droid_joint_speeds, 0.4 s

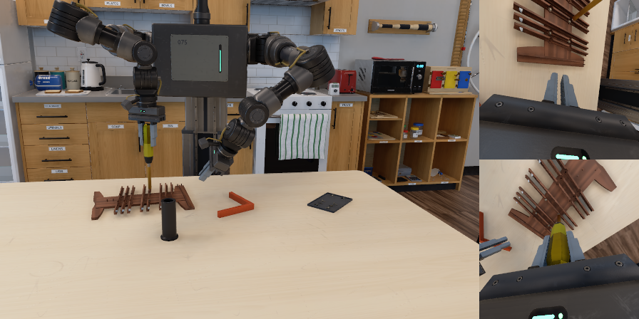R joints 103 19 -113 129 -68 -2 35, 392 -141 195, 0 0 -100, -30 -96 0, 29. L joints 86 23 -123 99 -27 20 -89, 423 44 94, -32 -57 -76, -89 -10 45, 8. Torso joints 771. Base. Camera 1677 187 503, -96 -2 -27, -3 100 2

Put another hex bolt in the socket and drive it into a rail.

[0.03, 0.01, 0.02, -0.01, -0.01, 0.05, -0.02, 1.00, 0.18, 0.36, -0.08, 0.27, -0.32, -0.21, 0.89, 0.92, 0.006, 0.000, 0.000, 0.000]
